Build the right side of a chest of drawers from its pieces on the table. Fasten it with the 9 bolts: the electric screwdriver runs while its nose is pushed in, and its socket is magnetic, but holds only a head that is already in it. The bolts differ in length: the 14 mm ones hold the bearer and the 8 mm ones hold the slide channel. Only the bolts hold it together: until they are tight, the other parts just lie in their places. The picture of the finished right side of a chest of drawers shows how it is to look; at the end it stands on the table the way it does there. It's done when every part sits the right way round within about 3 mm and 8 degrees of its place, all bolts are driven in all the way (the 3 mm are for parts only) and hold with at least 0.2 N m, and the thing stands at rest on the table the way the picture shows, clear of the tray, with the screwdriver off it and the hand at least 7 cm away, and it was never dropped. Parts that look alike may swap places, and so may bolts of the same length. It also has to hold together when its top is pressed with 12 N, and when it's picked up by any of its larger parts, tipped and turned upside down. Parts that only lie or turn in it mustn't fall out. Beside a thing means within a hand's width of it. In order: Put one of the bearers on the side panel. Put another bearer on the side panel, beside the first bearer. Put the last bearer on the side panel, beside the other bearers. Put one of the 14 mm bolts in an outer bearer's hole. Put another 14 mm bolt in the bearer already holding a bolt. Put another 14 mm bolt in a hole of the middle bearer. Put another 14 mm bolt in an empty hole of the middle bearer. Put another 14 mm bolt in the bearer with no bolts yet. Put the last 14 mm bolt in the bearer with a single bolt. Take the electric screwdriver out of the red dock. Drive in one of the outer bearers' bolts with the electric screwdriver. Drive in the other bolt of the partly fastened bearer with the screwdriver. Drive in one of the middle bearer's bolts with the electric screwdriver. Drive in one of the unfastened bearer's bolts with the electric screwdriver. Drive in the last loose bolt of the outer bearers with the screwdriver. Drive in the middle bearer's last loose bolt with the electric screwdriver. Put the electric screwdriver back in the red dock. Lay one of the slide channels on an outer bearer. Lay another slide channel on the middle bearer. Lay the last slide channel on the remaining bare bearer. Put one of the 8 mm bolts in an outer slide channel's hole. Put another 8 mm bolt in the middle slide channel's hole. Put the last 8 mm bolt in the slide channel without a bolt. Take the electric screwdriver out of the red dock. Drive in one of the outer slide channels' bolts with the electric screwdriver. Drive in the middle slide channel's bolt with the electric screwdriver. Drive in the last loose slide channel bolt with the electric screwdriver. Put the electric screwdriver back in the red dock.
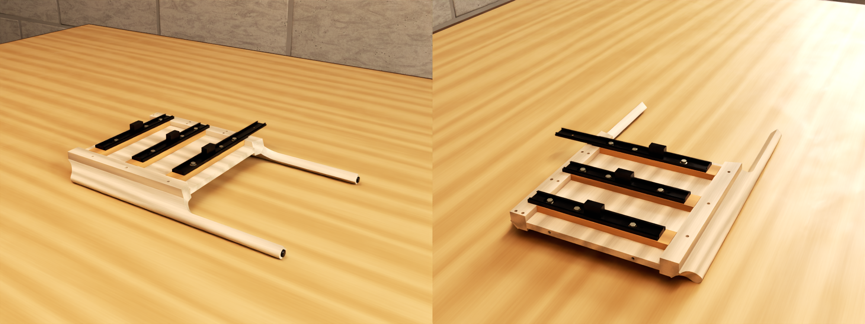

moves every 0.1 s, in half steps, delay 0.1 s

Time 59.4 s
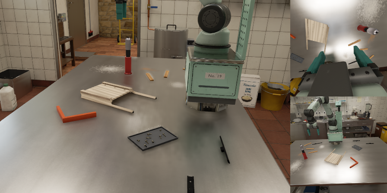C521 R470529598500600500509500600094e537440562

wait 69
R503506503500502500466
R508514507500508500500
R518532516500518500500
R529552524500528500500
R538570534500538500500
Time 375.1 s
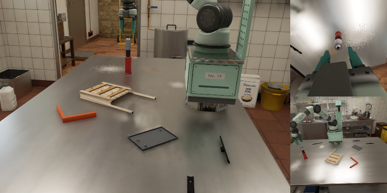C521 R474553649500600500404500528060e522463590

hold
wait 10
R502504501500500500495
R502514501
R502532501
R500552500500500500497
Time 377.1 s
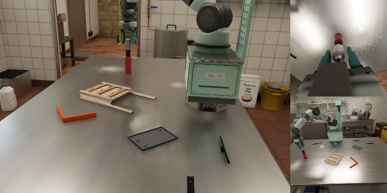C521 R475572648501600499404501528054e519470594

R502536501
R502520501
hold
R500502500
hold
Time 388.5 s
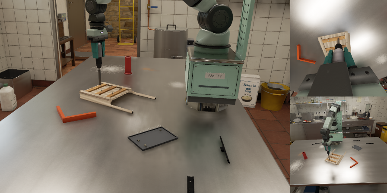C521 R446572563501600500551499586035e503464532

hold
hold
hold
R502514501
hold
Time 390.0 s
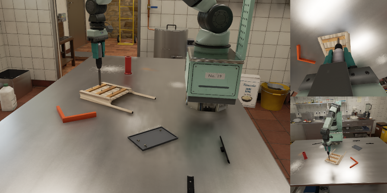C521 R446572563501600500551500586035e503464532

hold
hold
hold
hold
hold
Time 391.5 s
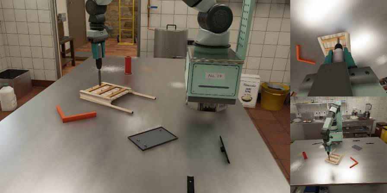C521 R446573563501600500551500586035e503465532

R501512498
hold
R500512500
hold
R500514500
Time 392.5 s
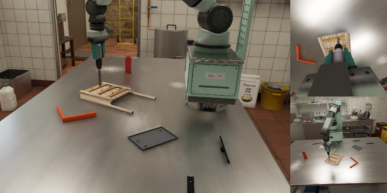C521 R446573563501600500551500586035e503465532

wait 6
R500510500
R501500498
R497496492505500498500
R490498483513500494500
R484502474517500490500
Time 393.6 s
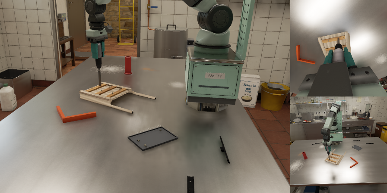C521 R445572562502600503551496586035e503465531

R483504472520500488500
R482506469520500488500
R484506470520500488500
R483508472520500488500
R483508472520500488500
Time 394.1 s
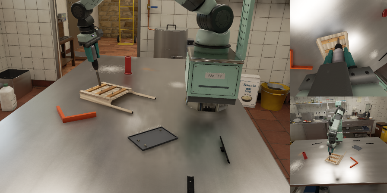C521 R441573555514596522549474583035e500474518

R483510472520500488500
R485510473520500488500
R484512474520498488500
R485514479519500490500
R487510480516500491500
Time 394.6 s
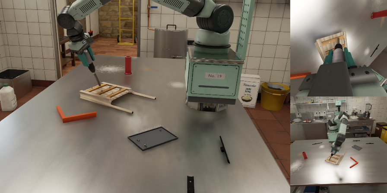C521 R437576548525588540545453576035e496488508

R492500488509500495500
R495488496500500500500
R498478499494500504500
R500468504485500511500
R502458512469500520500
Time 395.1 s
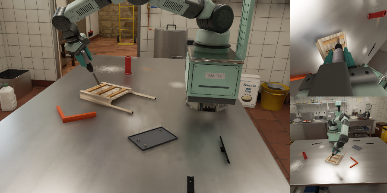C521 R436574546525587543544450575035e495493507

R503458519455500527500e531394551
R505470521449500531500
R505484519455500527500
R502494516467500517500
R502500507481500510500
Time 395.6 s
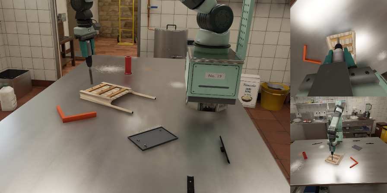C521 R437567550503600506551493586035e502470521

hold
R499498502497500501500
hold
hold
hold
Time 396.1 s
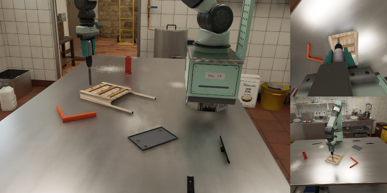C521 R437567551501600500551500586035e502467526

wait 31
R503500499
R506502496
R509502493
R509504493
R506506496
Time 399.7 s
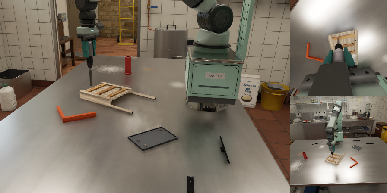C521 R438568550501600500551500586035e503467526

R503508499
R502508501
R501508503
R499506502
R500506500
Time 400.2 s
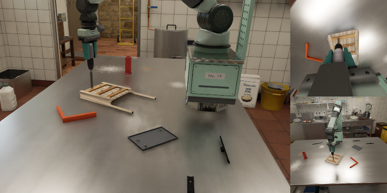C521 R439570550501600500551500586035e503467525

R500506500
R500510500
R500512500
R500512500
R500512500
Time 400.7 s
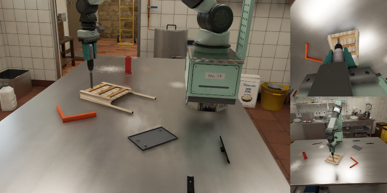C521 R438571550501600500551500586035e502468525

R500512500
hold
R500512500
hold
hold
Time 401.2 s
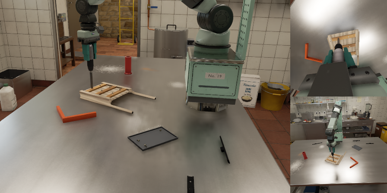C521 R438572550501600500551500586035e502468526

R503512499
hold
hold
R500512500
hold
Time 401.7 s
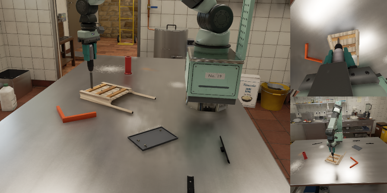C521 R439572550501600500551500586035e502468526

hold
R503512499
hold
hold
hold
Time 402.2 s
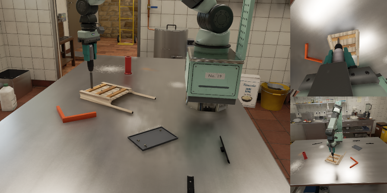C521 R439572550501600500551500586035e502468526

hold
R500512500
hold
hold
hold
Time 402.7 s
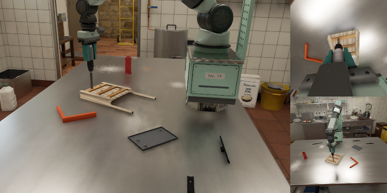C521 R438572550501600500551500586035e502468526

hold
R501512498
hold
hold
R500512500
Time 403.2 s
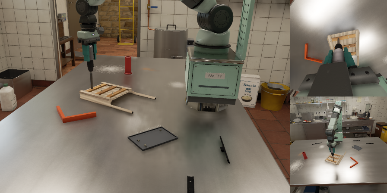C521 R438572550501600500551499586035e501468525

hold
R502512501
hold
hold
hold
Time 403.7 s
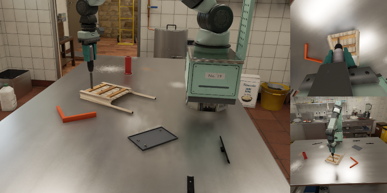C521 R439573550501600500551500586035e501468526

R501512498
hold
hold
hold
R500512500
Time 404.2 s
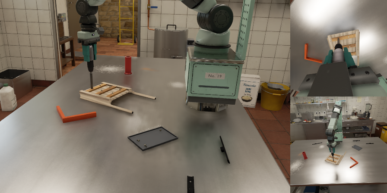C521 R438573550501600500551500586035e501469525

hold
hold
R502512501
hold
R500514500
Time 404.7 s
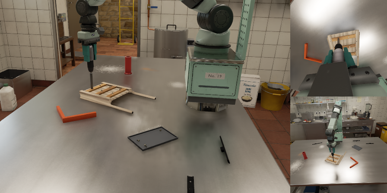C521 R438573550501600500551500586035e501469526

hold
hold
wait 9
R503506499
R502498501499500502500
R507496509494500504500
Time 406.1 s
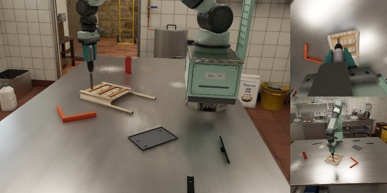C521 R439572550501600500551500586035e501468526

R512498518486500507500
R516502524483500510500
R518502526481500510500
R518504526480500512500
R518506526480500512500
